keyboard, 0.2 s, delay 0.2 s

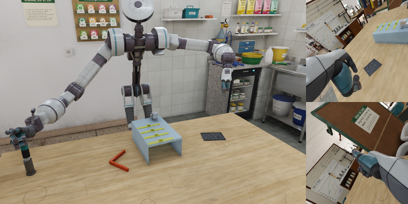R -599 535 849, 78 -1 -62, -62 0 -78, 0, tips 84 118 98, 32 60 92, 7 60 93. L 492 478 1380, 0 100 0, 18 0 98, 1, tips 24 -43 133, 27 -74 135, 9 -54 92. Base. Camera 752, 0 37 93, 100 1 0

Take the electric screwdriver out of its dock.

R> index 0 -1 -1 middle 0 -1 -1
